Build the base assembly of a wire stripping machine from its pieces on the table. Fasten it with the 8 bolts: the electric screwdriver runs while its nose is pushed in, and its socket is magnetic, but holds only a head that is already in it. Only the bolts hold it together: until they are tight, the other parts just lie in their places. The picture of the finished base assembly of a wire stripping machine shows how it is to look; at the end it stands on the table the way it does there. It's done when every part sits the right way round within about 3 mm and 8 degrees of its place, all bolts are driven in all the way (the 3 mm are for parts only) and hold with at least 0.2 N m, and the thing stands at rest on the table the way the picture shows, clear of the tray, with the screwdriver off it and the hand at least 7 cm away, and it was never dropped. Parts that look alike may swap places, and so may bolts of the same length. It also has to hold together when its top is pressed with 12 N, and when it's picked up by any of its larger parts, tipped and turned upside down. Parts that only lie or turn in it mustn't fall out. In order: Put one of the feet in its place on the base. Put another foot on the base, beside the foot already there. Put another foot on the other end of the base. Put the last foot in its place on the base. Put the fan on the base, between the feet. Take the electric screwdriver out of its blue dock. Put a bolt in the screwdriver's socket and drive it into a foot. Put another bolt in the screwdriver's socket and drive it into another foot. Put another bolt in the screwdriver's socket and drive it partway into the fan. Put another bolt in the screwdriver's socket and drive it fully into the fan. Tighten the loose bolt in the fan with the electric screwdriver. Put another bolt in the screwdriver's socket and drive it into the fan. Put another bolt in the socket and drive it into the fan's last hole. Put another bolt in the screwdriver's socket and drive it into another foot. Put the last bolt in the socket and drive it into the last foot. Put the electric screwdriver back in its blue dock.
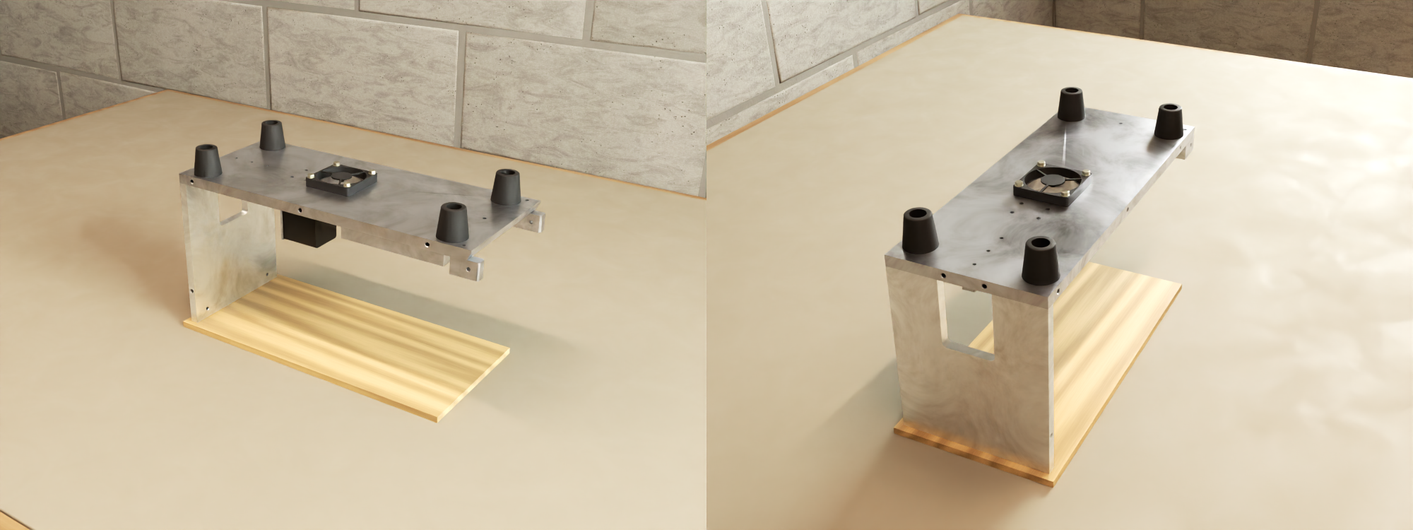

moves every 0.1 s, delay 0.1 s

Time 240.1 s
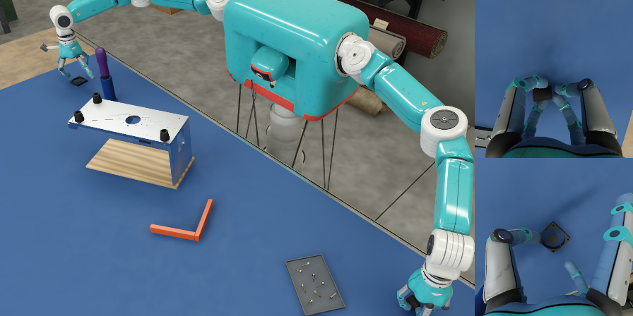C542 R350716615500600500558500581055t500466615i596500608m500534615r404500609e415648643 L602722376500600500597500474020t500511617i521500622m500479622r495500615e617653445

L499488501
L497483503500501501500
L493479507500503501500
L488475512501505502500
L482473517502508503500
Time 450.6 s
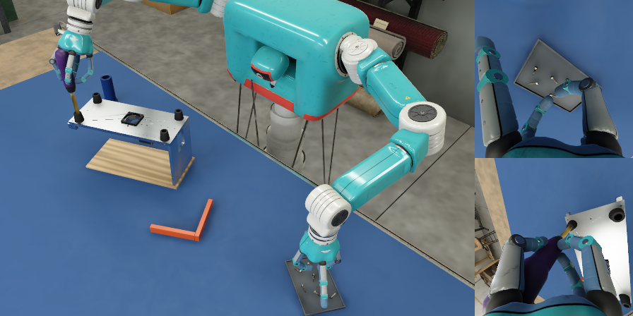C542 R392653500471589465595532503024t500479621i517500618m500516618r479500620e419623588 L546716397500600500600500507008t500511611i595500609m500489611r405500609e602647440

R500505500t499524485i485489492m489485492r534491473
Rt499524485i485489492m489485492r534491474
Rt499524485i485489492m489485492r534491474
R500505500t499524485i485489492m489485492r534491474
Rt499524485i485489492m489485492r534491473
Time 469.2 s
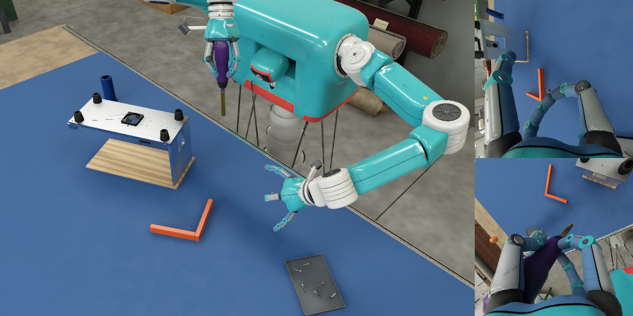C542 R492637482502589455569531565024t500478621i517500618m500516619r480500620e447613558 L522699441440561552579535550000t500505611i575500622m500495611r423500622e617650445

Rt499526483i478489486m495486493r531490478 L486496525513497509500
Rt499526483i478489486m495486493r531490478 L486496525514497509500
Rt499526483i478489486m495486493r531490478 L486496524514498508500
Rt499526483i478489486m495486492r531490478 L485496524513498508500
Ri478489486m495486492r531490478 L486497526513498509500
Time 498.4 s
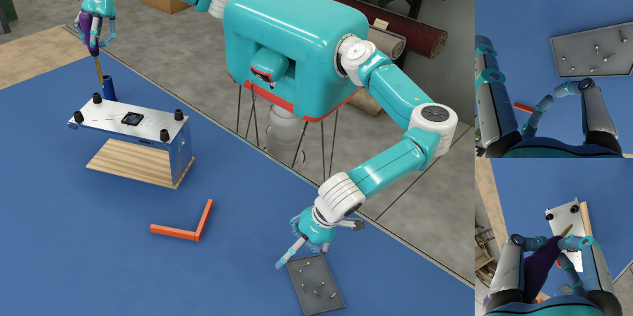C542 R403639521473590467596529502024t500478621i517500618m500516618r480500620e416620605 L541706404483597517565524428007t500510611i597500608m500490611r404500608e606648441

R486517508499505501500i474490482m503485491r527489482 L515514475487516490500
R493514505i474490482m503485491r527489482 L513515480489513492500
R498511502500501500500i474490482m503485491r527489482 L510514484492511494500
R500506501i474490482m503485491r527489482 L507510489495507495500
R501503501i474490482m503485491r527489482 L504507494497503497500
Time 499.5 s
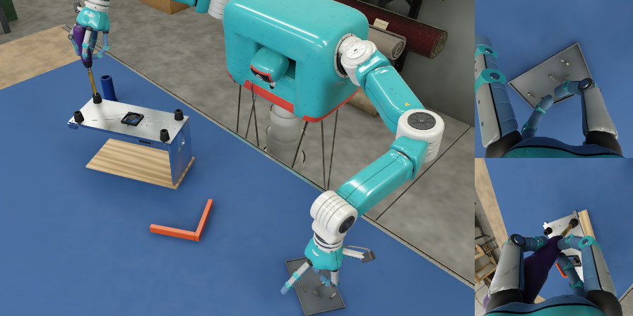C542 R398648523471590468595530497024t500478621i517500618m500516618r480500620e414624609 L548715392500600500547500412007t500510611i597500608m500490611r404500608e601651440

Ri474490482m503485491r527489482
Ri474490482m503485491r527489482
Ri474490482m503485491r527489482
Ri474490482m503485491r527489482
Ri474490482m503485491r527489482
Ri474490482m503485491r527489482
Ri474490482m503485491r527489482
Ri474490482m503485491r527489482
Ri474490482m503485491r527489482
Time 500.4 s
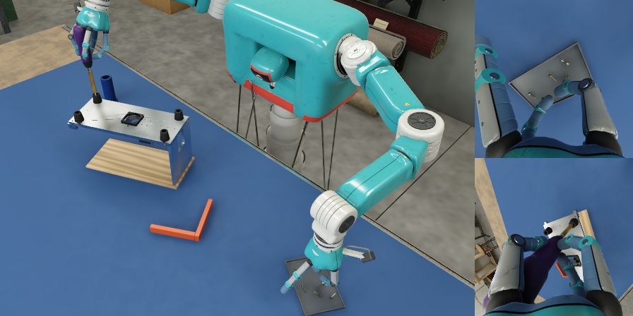C542 R399648523471590468595530497024t500478621i517500618m500516618r480500620e414624608 L548715392501600500546500411007t500510611i597500608m500490611r404500608e601651440

Ri474490482m503485491r527489482
Ri474490482m503485491r527489482
Ri474490482m503485491r527489482
Ri474490482m503485491r527489482
Ri474490482m503485491r527489482
Ri474490482m503485491r527489482
R502498501i474490482m503485491r527489482
R502499502i474490482m503485491r527489482
R501500502i474490482m503485491r527489482
Ri474490482m503485491r527489482
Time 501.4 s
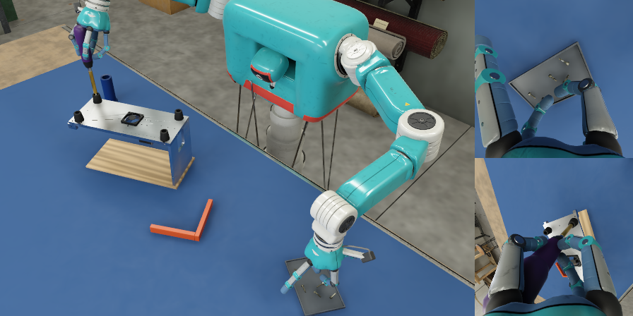C542 R399648523471590468595530497024t500478621i517500618m500516618r480500620e414624609 L548715392501600500546500411007t500510611i597500608m500490611r404500608e601651440

R501500501i474490482m503485491r527489482
R501501501i474490482m503485491r527489482
R500501501i474490482m503485491r527489482
R500501501i474490482m503485491r527489482
R501501501i474490482m503485491r527489482
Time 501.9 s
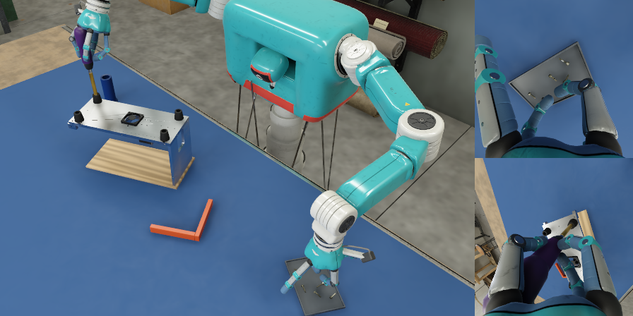C542 R399650523471590468595530497024t500478621i517500618m500516618r480500620e414625609 L548715392501600500546500411007t500510611i597500608m500490611r404500608e601651440

R502500500i474490482m503485491r527489482
R502500500i474490482m503485491r527489482
R501501500i474490482m503485491r527489482
R501501500i474490482m503485491r527489482
Ri474490482m503485491r527489482
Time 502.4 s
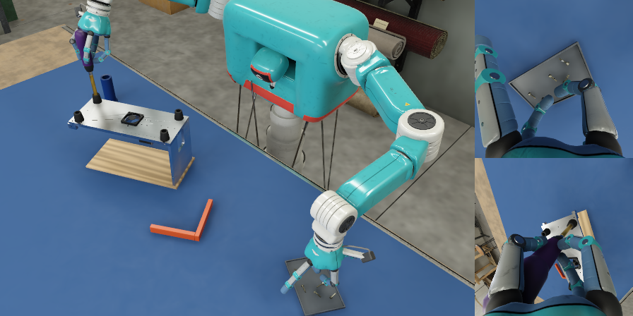C542 R399652523471590468595530497024t500478621i517500618m500516618r480500620e414626609 L548715392501600500546500411007t500510611i597500608m500490611r404500608e601651440

R502499500i474490482m503485491r527489482
Ri474490482m503485491r527489482
Ri474490482m503485491r527489482
R502499501i474490482m503485491r527489482
Ri474490482m503485491r527489482
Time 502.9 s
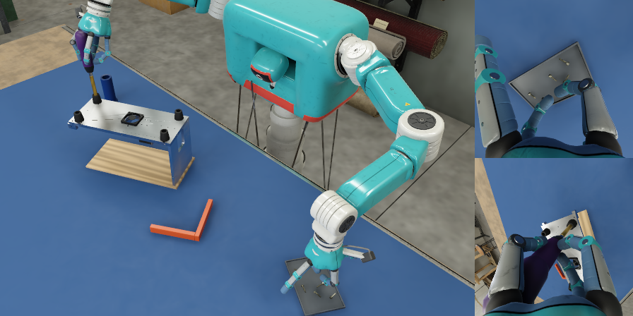C542 R399652523471590468595530497024t500478621i517500618m500516618r480500620e414626609 L548715392500600500546500411007t500510611i597500608m500490611r404500608e601651440

R500499502i474490482m503485491r527489482
Ri474490482m503485491r527489482
Ri474490482m503485491r527489482
R499499501i474490482m503485491r527489482
R499499500i474490482m503485491r527489482
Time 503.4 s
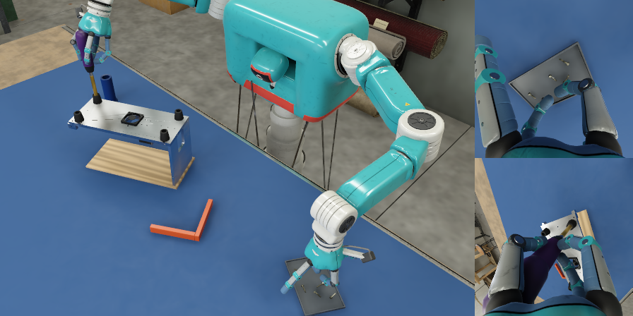C542 R399652523471590467595530497024t500478621i516500618m500516618r480500620e414626609 L548715392500600500546500411007t500510611i597500608m500490611r404500608e601652440

R500499500i474490482m503485491r527489482
R501499500i474490482m503485491r527489482
Ri474490482m503485491r527489482
Ri474490482m503485491r527489482
Ri474490482m503485491r527489482
Ri474490482m503485491r527489482
Ri474490482m503485492r527489482
Ri474490482m503485492r527489482
R501500501i474490482m503485491r527489482
R501501501i474490482m503485491r527489482
R501502501i474490482m503485491r527489482
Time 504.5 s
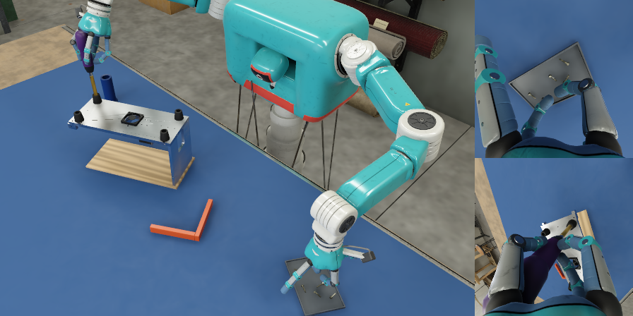C542 R399652523471590467595530497024t500478621i516500618m500516618r480500620e414626609 L548715392500600500546500411007t500510611i597500608m500490611r404500608e601651440

Ri474490482m503485492r527489482
R501502500i474490482m503485492r527489482
R501503500i474490482m503485492r527489482
Ri474490482m503485492r527489482
R500502501i474490482m503485492r527489482
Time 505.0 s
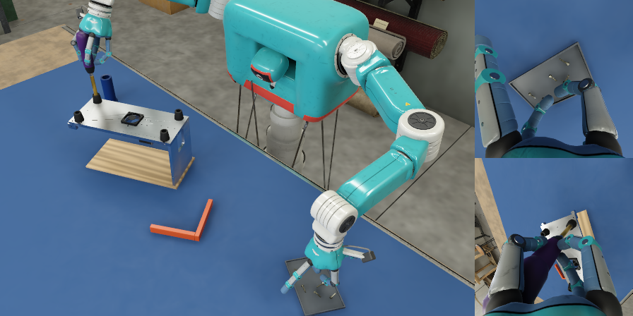C542 R399652523470590467595530497024t500478621i516500618m500516618r479500620e414626609 L548715392500600500546500411007t500510611i597500608m500490611r404500608e601651440

R500503501i474490483m503485492r527489482
R500503501i474490483m503485492r527489482
Ri474490483m503485492r527489482
R501503501i474490483m503485492r527489482
Ri474490483m503485492r527489482
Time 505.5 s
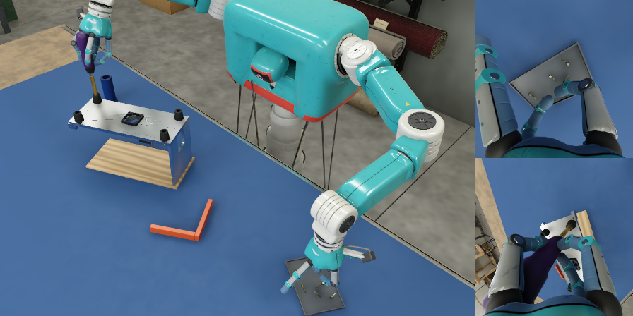C542 R399653523470590467595530497024t500478621i516500618m500515618r479500620e414626610 L548715392500600500546500411007t500510611i597500608m500490611r404500608e601652440

R501503500i475490482m503485491r527489481
R501503499i475490482m503485491r527489481
R501503498i475490483m503485492r527489482
R500503499i475490483m503485492r527489482
R499504499i475490483m503485492r527489482
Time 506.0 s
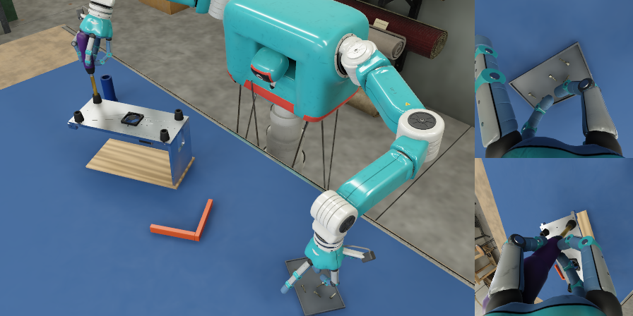C542 R399653523470590468595531497024t500478621i516500618m500516618r479500620e414627609 L548715392500600500546500411007t500510611i597500608m500490611r404500608e601652440

Ri475490483m503485492r527489482
R500503500i475490483m503485492r527489482
Ri475490483m503485492r527489482
R501503500i475490483m503485492r527489482
Ri475490483m503485492r527489482
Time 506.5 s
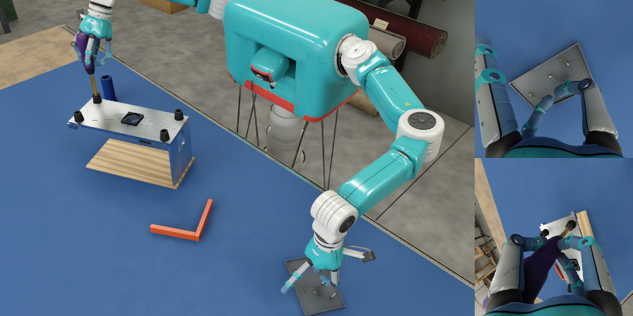C542 R399653523470590468595530497024t500478621i516500618m500515618r479500620e414627610 L548715392500600500546500411007t500510611i597500608m500490611r404500608e601652440

R500504500i475490483m503485492r527489482
Ri475490483m503485492r528489482
Ri475490483m503485492r528489482
Ri475490483m503485492r528489482
Ri475490483m503485492r528489482
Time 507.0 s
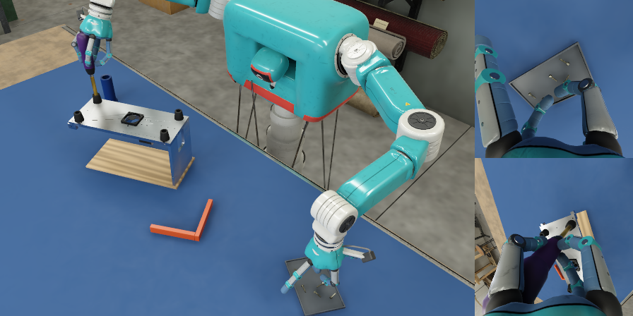C542 R399653523470590467595530497024t500478621i516500618m500516618r479500620e413627610 L548715392500600500546500411007t500510611i597500608m500490611r404500608e601651440

R500504500i475490483m503485492r528489482
Ri475490483m503485492r528489482
Ri475490483m503485492r528489482
Ri475490483m503485492r528489482
Ri475490483m503485492r528489482
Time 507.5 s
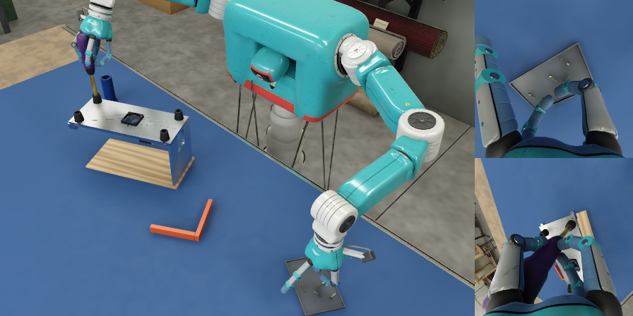C542 R399654523470590467595530497024t500478621i516500618m500515618r479500620e413627610 L548715392500600500546500411007t500510611i597500608m500490611r404500608e601651440

R500504500i475490483m503485492r528489482
Ri475490483m503485492r528489482
Ri475490483m503485492r528489482
Ri475490483m503485492r528489482
Ri475490483m503485492r528489482
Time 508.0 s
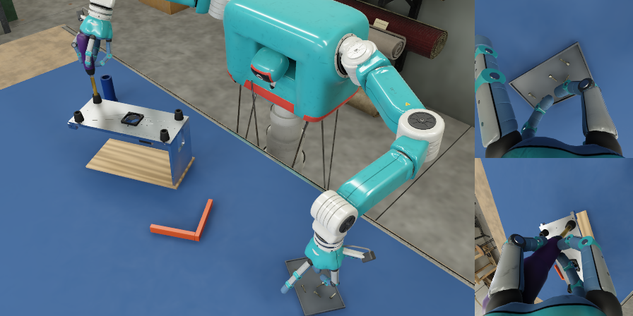C542 R399654523470590467595530497024t500478621i516500618m500515618r479500620e413627610 L548715392500600500546500411007t500510611i597500608m500490611r404500608e601651440

R500504500i475490483m503485492r528489482
Ri475490483m503485492r528489482
Ri475490483m503485492r528489482
Ri475490483m503485492r528489482
Ri475490483m503485492r528489482
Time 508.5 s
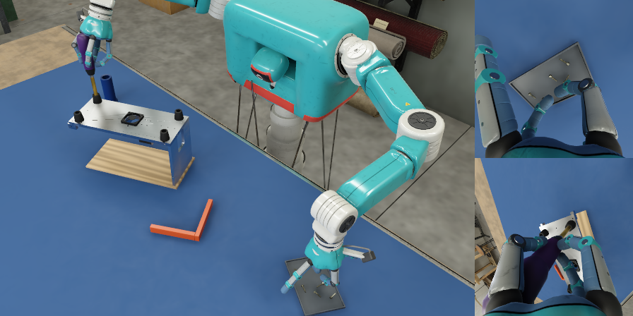C542 R399654523470590467595530497024t500478621i516500618m500515618r479500620e413627610 L548715392500600500546500411007t500510611i597500608m500490611r404500608e601651440

R500504500i475490483m502485492r528489482
Ri475490483m502485492r528489482
Ri475490483m502485492r528489482
Ri475490483m502485492r528489482
R500504500i475490483m502485492r528489482
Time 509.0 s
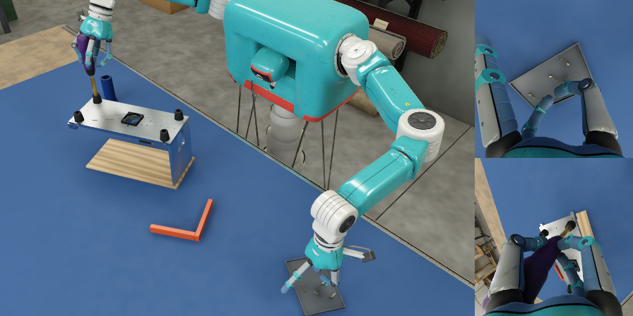C542 R399654523470590467595530497024t500478621i516500618m500515618r479500620e413627610 L548715392500600500546500411007t500510611i597500608m500490611r404500608e601651440

Ri475490483m502485492r528489482
Ri475490483m502485492r528489482
Ri475490483m502485492r528489482
Ri475490483m502485492r528489482
Ri475490483m502485492r528489481
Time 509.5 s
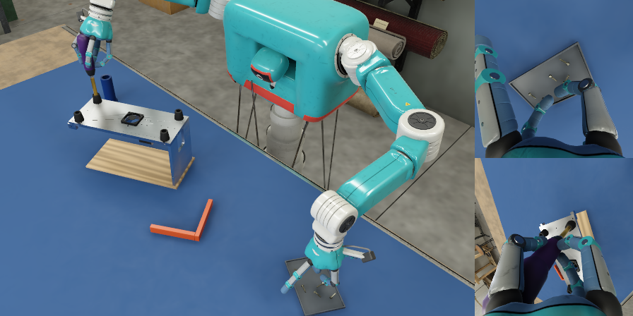C542 R399654523470590467595530497024t500478621i516500618m500515618r479500620e413627610 L548715392500600500546500411007t500510611i597500608m500490611r404500608e601651440

Rt500525484i475490483m502485492r528489481e494531490
Ri475490483m502485492r528489481
Ri475490483m502486492r528489482
Ri475490484m502485492r528489482
Ri475490484m502485492r528489482
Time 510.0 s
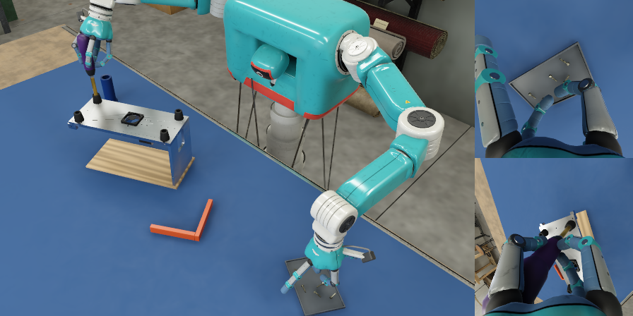C542 R399654523470590467595530497024t500478621i516500618m500515618r479500620e412634607 L548715392500600500546500411007t500510611i597500608m500490611r404500608e601650440

Ri475490484m502485492r528489482
Ri475490484m502485492r528489482
Ri475490483m502485491r528489481
Ri475490483m502485491r528489481
Ri475490484m502485492r528489482
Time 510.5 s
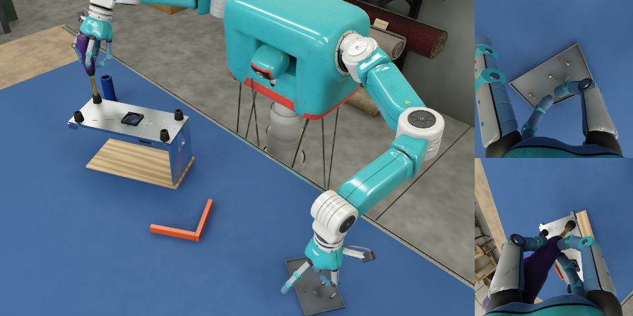C542 R399654523470590467595530497024t500478621i516500618m500515618r479500620e412634607 L548715392500600500546500411007t500510611i597500608m500490611r404500608e601650440

Ri475490484m502485492r528489482
Ri476490484m502485492r528489482
Ri476490484m502485492r528489482
Ri476490484m502485492r528489482
Ri476490484m502485492r528489482
Ri476490484m502485492r528489482
Ri476490484m502485492r528489482
Ri476490484m502485492r528489482
Ri476490484m502485492r528489482
Ri476490484m502485492r528489482
Ri476490484m502485492r528489482
Ri476490484m502485492r528489482
Ri476490484m502485492r528489482
Ri476490484m502485492r528489481
Ri476490484m502485492r528489481
Ri476490484m502485492r528489481
Ri476490484m502485492r528489481
Ri476490484m502485492r528489481
Ri476490484m502485492r528489481
Ri476490484m502485492r528489481
Ri476490484m502485492r528489481
Ri476490484m502485492r528489481
Ri476490484m502485492r528489481
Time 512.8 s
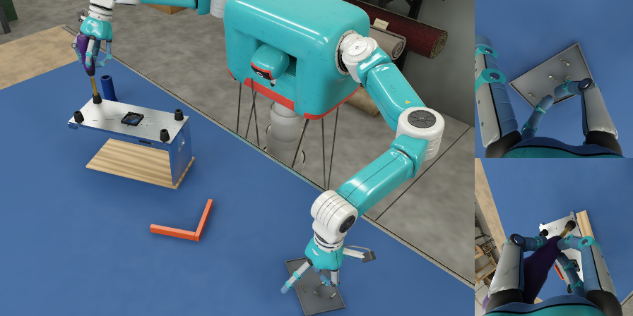C542 R399654523470590467595530497024t500478621i516500618m500515618r479500620e412634607 L548715392500600500546500411007t500510611i597500608m500490611r404500608e601650440

Ri476490484m502485492r528489481
Ri476490484m502485492r528489481
Ri476490484m502485492r528489481
Ri476490484m502485492r528489481
Ri476490484m502485492r528489481
Ri476490484m502485492r528489481
Ri476490484m502485492r528489481
Ri476490484m502485492r528489481
Ri476490484m502485492r528489481
Ri476490484m502485492r528489481
Ri476490484m502485492r528489481
Ri476490484m502485492r528489481
Ri476490484m502485492r528489481
Ri476490484m502485492r528489481
Ri476490484m502485492r528489481
Ri476490484m502485492r528489481
Ri476490484m502485492r528489481
Ri476490484m502485492r528489481
Ri476490484m501485492r528489481
Ri476490484m501485492r528489481
Ri476490484m501485492r528489481
Ri476490484m501485492r528489481
Ri476490484m501485492r528489481
Ri476490484m501485492r528489481
Ri476490484m501485492r528489481
Ri476490484m501485492r528489481
Ri476490484m501485492r528489481
Ri476490484m501485492r528489481
Ri476490484m501485492r528489481
Ri476490484m501485492r528489481
Ri476490484m501485492r528489481
Ri476490484m501485492r528489481
Ri476490484m501485492r528489481
Ri476490484m501485492r528489481
Ri476490484m501485492r528489481
Ri476490485m501485492r528489481
Ri476490485m501485492r528489481
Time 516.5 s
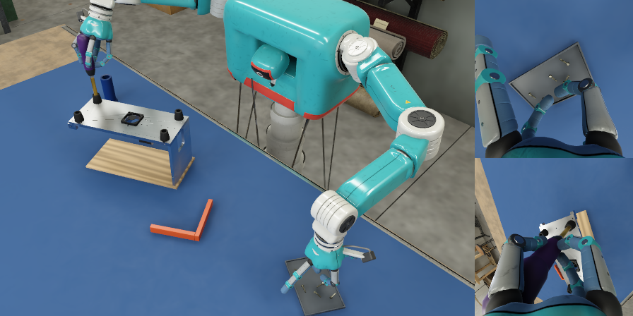C542 R399654523470590467595530497024t500478621i516500618m500515618r479500620e412634607 L548715392500600500546500411007t500510611i597500608m500490611r404500608e601650440

Ri476490485m501485492r529489481
Ri476490485m501485492r529489481
Ri476490485m501485492r529489481
Ri476490485m501485492r529489481
Ri476490485m501485492r529489481
Ri476490485m501485492r529489481
Ri476490485m501485492r529489481
Ri476490485m501485492r529489481
Ri477490485m501485492r529489481
Ri477490485m501485492r529489481
Ri477490485m501485492r529489481
Ri477490485m501485492r529489481
Ri477490485m501485492r529489481
Ri477489485m501485492r529489481
Ri477489485m501485492r529489481
Ri477489485m501485492r529489481
Ri477489485m501485492r529489481
Ri477489485m501485492r529489481
Ri477489485m501485492r529489481
Ri477489485m501485492r529489481
Ri477489485m501485492r529489481
Ri477489485m501485492r529489481
Ri477489485m501485492r529489481
Ri477489485m501485492r529489481
Rt500526483i477489485m501485492r529489481
Ri477489485m501485492r529489481
Rt500525484i477489485m501485492r529489481
Ri477489485m501485492r529489481
Ri477489485m501485492r529489481
Rt500526483i477489485m501485492r529489481
Ri477489485m501485492r529489481
Rt500525484i477489485m501485492r529489481
Ri477489485m501485492r529489481
Ri477489485m501485492r529489481
Rt500526483i477489485m501485492r529489480
Ri477489485r529489481
Rt500525484i477489485r529489481
Ri477489485r529489481
R500502500i477489485r529489481 L500500500
R500501500t500526483i477489485r529489480 L501503500
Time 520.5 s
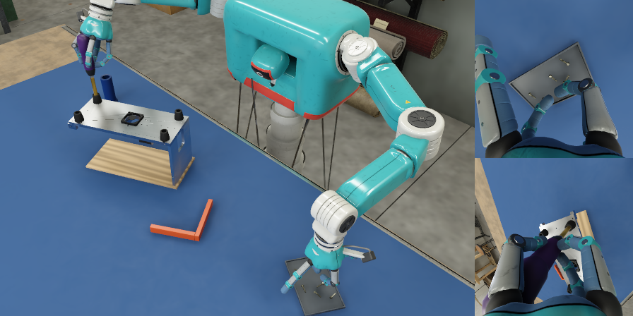C542 R399654523470590467595530497024t500478621i516500618m500515618r479500620e412634607 L548715392500600500546500411007t500510611i597500608m500490611r404500608e601650440

R500498499i477489485r529489480 L501507500
R500494499t500525484i477489485r529489481 L501510500
R500488499i477489485r529489481 L501512499
R501481499i477489485r529489481 L502513500
R507475498499499501500t500526483i477489484r529489480 L502511500
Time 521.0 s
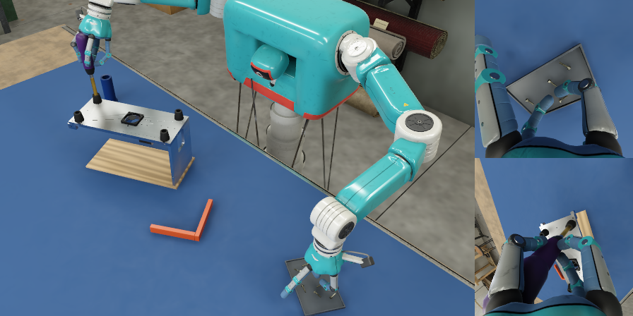C542 R399652523471590468596529497024t500478621i516500618m500515619r479500620e413632605 L548721392501600500546500411007t500510611i597500608m500490611r404500608e600653440

R516478495499498501500i477489485r529489480 L501508500
R526484490500496500500i477489484r529489480 L500507501
R536489485500493500500t500525483i477489484r529489480 L501506501
R542492483500491500500i477489484r529489480
R545495483501489499500i477489484r529489480 L501501500
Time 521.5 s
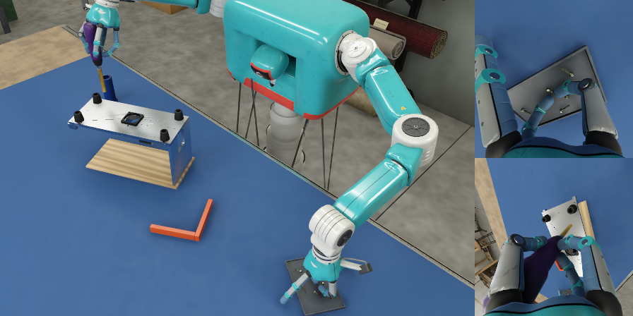C542 R412643517474590466595530505024t500478621i516500618m500515619r479500620e415628597 L549726392501600500546500411007t500510611i597500608m500490611r404500608e600655440

R544495482501488499500t500526483i477489485r529489480
R544494480501488500500i477489485r529489480
R544493480501488500500i477489484r529489480 L501500501
R545494482500488500500t500525483i477489484r529489480 Lt500501500
R545495483500488499500i477489485r529489480
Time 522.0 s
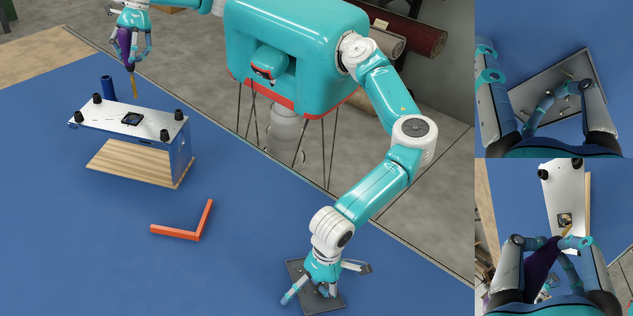C542 R436641506482591463592529527024t500478621i516500618m500515619r479500620e421625583 L549726392500600500546500411006t500510611i597500608m500490611r404500608e600655440

R545496483500488499500i477489485r529489480
R544496483500488500500t500526483i477489485r529489480
R544496482499488500500i477489485m500485491r529489480 Lm500499501
R545496482499488500500i477489485r529489480
R546495482499488500500i477489485r529489480
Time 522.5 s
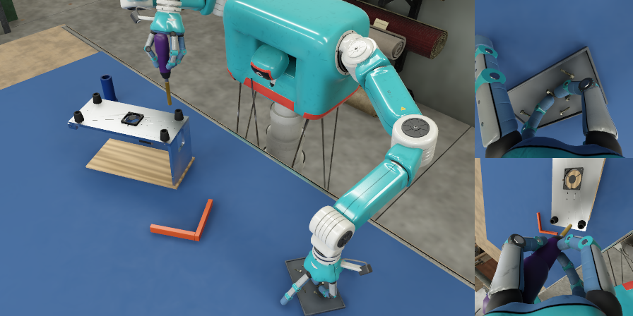C542 R461640495492591459584528547024t500478621i516500618m500515619r479500620e430623569 L549726392500600500546500411007t500510611i597500608m500490611r404500608e600655440

R544495482499488500500i477489485r529489480 Lm500498501
R542494482499489500500i477489485r529489480 Lt500500501
R541494483498490500500i477489485r529489480
R540494484498491500500i477489485r529489480
R531494488499494500500i477489485r529489480
